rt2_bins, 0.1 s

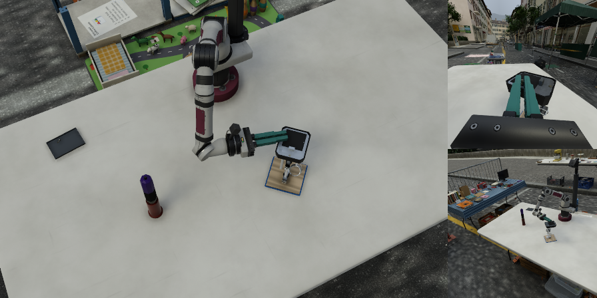R 415 28 209, 25 97 -3, 97 -25 -5, 6. Camera 1059 -482 1519, -45 22 -87, 45 90 -1

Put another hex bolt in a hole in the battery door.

0 128 128 128 128 128 128 188
